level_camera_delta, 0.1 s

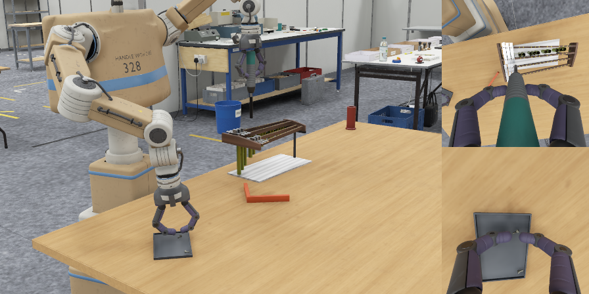R -128 626 1384, 11 99 11, 99 -12 12, 11, tips 0 -14 130, 0 13 130. L 93 295 1904, 0 100 -1, 76 0 65, 24, tips 0 22 130, 0 -19 131. Base. Camera 640, -1 27 96, 100 3 0

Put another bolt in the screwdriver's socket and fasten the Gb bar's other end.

R500502499507538501499t500499500i500500500 L500499500500500500485t500487493i500521488 B500500500
